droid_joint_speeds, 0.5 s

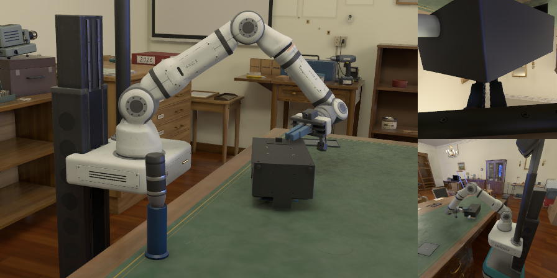R joints -18 48 90 -50 108 -31, 540 -13 138, -41 -89 -19, 91 -41 0, 6. Torso joints 380. Base. Camera 771 -1409 461, -31 92 -24, 94 33 3

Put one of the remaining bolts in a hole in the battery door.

[0.00, 0.01, -0.01, 0.00, 0.00, 0.00, 1.00, 0.000, 0.000, 0.000, 0.000]
